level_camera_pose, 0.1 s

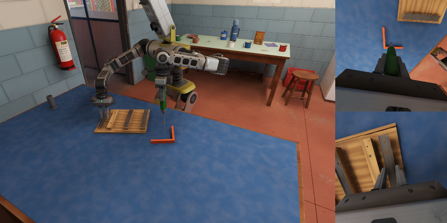R -408 690 1003, 0 97 -25, -100 1 2, 24. L -27 468 846, 0 100 0, 19 0 98, 28. Base. Camera 734, 0 55 84, 100 1 0
R398673501500597475400501502024 L493617462500600500519500598028 B500500500

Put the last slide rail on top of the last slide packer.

R401665501500597475400501502000 L493617462500600500519500598000
